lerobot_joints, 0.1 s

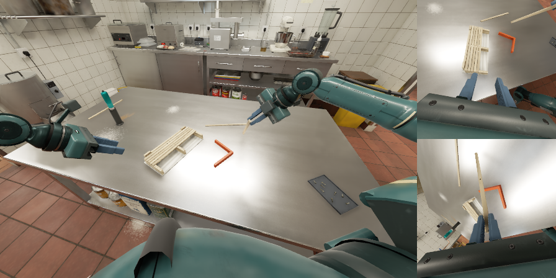R joints 77 74 -71 107 95 -64 -80, 502 -305 244, 42 38 -83, -81 -25 -53, 10. L joints 102 65 -106 111 108 -42 -19, 492 183 234, 34 -59 -73, -84 -54 4, 41. Torso joints 380. Base. Head -15 42. Camera 110 -22 554, 72 -19 -67, -26 -97 0
{"right_j1.pos": 77.2, "right_j2.pos": 74.3, "right_j3.pos": -71.1, "right_j4.pos": 106.5, "right_j5.pos": 95.2, "right_j6.pos": -63.5, "right_j7.pos": -80.5, "right_grip.pos": 9, "left_j1.pos": 101.8, "left_j2.pos": 65.3, "left_j3.pos": -105.9, "left_j4.pos": 110.9, "left_j5.pos": 108.4, "left_j6.pos": -42.5, "left_j7.pos": -19.4, "left_grip.pos": 37, "t1.pos": 379.5, "forward.pos": 0.0, "left.pos": 0.0, "turn_left.pos": 0.0, "pan.pos": -15.1, "tilt.pos": 42.1}

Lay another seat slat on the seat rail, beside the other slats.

{"right_j1.pos": 77.6, "right_j2.pos": 71.9, "right_j3.pos": -69.5, "right_j4.pos": 108.2, "right_j5.pos": 101.6, "right_j6.pos": -61.8, "right_j7.pos": -76.3, "right_grip.pos": 0, "left_j1.pos": 89.2, "left_j2.pos": 59.5, "left_j3.pos": -98.9, "left_j4.pos": 104.2, "left_j5.pos": 120.3, "left_j6.pos": -34.5, "left_j7.pos": -44.8, "left_grip.pos": 37, "t1.pos": 380.1, "forward.pos": 0.0, "left.pos": 0.0, "turn_left.pos": 0.0, "pan.pos": -15.0, "tilt.pos": 42.1}
